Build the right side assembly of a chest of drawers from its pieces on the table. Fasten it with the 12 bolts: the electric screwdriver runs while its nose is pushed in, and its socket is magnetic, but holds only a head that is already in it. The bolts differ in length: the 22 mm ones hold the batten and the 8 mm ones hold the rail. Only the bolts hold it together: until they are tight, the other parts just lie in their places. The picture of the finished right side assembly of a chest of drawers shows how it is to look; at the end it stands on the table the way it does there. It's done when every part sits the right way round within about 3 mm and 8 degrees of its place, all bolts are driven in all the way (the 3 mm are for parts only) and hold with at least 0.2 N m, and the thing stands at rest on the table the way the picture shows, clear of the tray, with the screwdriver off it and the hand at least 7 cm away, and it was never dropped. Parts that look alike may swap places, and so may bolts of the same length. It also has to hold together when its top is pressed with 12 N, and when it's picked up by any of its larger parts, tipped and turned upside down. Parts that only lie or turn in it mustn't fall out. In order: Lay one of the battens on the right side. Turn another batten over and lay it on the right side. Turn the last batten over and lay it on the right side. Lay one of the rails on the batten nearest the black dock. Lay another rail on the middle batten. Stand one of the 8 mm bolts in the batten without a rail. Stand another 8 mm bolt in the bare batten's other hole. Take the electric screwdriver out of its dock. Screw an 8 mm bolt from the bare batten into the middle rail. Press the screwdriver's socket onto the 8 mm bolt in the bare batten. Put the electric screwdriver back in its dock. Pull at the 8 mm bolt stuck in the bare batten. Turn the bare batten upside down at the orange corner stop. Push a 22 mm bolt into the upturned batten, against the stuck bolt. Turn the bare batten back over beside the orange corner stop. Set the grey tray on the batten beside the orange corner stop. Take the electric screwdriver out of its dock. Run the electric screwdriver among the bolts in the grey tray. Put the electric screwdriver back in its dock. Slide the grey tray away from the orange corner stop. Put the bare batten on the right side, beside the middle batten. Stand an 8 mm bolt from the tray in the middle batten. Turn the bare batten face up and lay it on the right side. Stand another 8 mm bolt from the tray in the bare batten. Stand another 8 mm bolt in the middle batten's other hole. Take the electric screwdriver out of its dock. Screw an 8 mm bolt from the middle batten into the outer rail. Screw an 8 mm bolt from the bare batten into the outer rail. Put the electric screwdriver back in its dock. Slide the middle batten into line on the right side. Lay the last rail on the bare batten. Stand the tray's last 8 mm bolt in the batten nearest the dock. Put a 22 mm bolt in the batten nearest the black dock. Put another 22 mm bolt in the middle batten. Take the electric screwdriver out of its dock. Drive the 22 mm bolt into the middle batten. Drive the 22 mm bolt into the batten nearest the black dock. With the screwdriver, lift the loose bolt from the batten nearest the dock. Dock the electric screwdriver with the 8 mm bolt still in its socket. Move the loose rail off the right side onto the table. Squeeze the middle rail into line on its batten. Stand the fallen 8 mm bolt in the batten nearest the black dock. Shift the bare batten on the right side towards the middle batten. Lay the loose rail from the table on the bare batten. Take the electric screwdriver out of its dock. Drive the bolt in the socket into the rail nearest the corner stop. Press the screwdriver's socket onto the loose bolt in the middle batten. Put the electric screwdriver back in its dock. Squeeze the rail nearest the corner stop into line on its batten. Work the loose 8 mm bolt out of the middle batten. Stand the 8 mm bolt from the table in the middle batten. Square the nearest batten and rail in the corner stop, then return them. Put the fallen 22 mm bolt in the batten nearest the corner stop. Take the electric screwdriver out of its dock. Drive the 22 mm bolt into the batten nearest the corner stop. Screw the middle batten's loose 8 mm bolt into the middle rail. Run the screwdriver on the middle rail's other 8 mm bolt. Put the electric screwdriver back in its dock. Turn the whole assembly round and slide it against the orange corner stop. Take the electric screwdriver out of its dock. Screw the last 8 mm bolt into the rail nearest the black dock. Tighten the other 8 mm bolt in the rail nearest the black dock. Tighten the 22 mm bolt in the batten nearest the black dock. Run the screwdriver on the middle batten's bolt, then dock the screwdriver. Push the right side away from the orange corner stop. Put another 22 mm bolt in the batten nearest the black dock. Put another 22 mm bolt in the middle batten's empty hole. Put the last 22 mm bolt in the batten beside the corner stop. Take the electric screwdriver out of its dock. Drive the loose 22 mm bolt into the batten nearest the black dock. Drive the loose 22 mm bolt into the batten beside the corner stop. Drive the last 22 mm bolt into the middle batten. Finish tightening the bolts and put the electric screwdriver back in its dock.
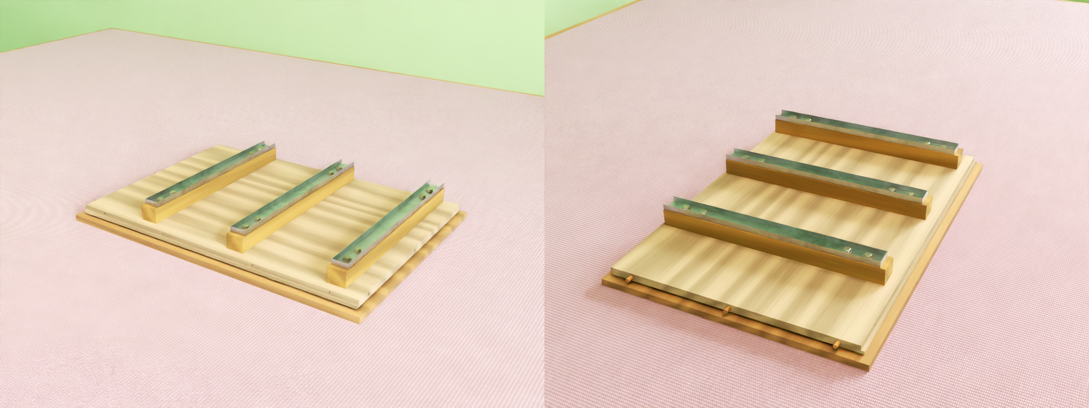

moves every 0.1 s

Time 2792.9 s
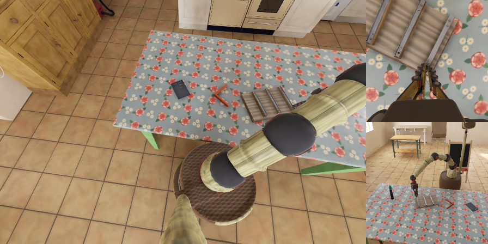C566 R684700367489598517575497567006e616575309

hold
hold
hold
hold
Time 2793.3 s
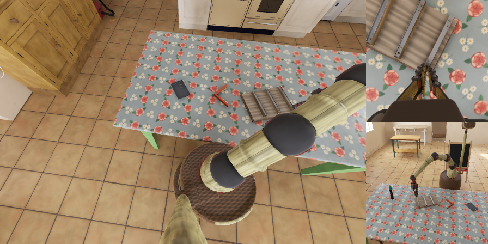C566 R684700367489598517575497567006e616575309

hold
hold
hold
hold
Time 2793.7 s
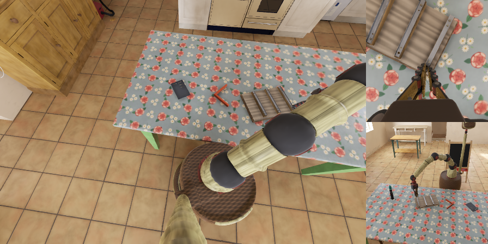C566 R684700367489598517575497567006e616575309

hold
hold
hold
hold
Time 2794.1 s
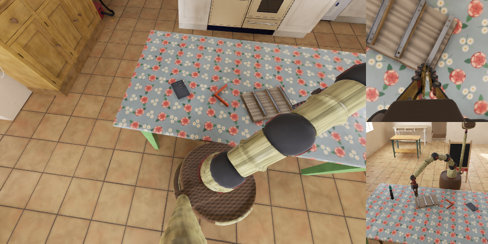C566 R684700367489598517575497567006e616575309

hold
hold
hold
hold
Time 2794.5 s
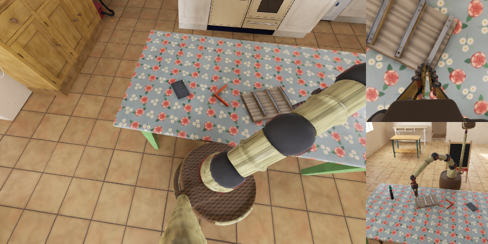C566 R684700367489598517575497567006e616575309

hold
hold
hold
hold
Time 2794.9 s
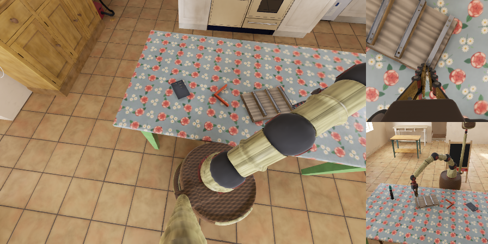C566 R684700367489598517575497567006e616575309

hold
R500499499
hold
R500500498
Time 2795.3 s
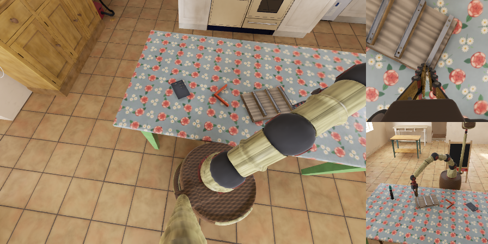C566 R684700367489598517574497567006e616575309

R500501498
R499498499
R499498499
hold
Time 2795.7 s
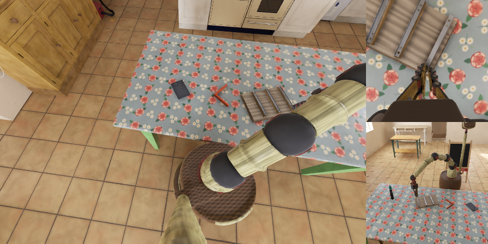C566 R684700367489598517575497567006e616575309

hold
hold
hold
hold
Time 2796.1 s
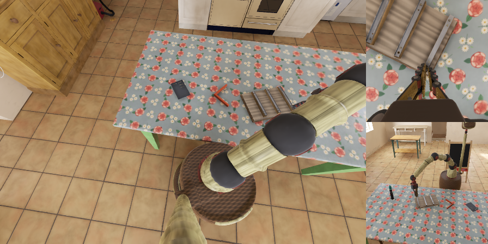C566 R684700367489598517575497567006e616575309

hold
hold
hold
hold
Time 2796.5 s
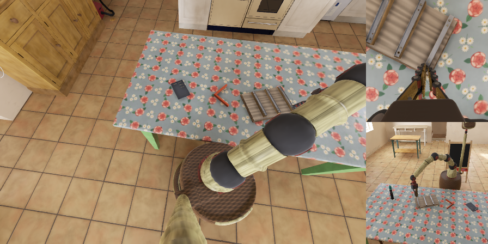C566 R684700367489598517575497567006e616575309

hold
hold
hold
hold
